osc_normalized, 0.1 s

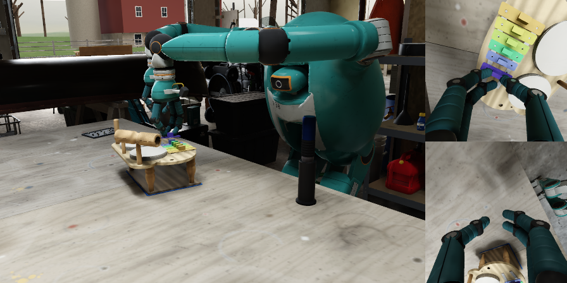R 431 -346 140, 1 0 -100, -84 55 -1, 21, tips 0 -20 145, 12 19 146, -12 19 147. L 549 -93 125, 0 0 -100, 98 18 0, 7, tips 0 14 145, 12 -14 147, -12 -5 145. Base. Camera 1101 837 383, -59 -77 -26, -79 61 -3

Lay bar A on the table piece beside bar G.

[-0.001, -0.005, -0.003, 0.000, 0.000, 0.000, 0.66, 0.000, 0.000, 0.000, 0.000, 0.000, 0.000, 0.000, 0.000, 0.000, 0.000, 0.000, 0.000, 0.000, 0.000, 0.000, 1.00, 0.000, 0.000, 0.000, 0.000, 0.000, 0.000, 0.000, 0.000, 0.000, 0.000, 0.000, 0.000]
